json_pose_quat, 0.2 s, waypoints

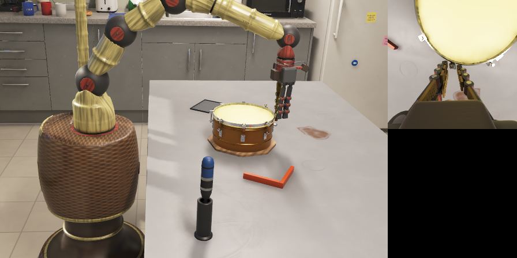R 730 -130 132, 1 0 -100, -21 98 0, 23. Base. Camera 264 -1623 694, 9 92 -39, 100 -8 3
{"arm": {"position": [0.730, -0.130, 0.132], "rotation": [0.003, -0.106, 0.994, 0.002], "gripper": 0.023}, "base": [0.000, 0.000, 0.000]}

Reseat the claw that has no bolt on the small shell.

{"arm": {"position": [0.730, -0.131, 0.132], "gripper": 0.000}}
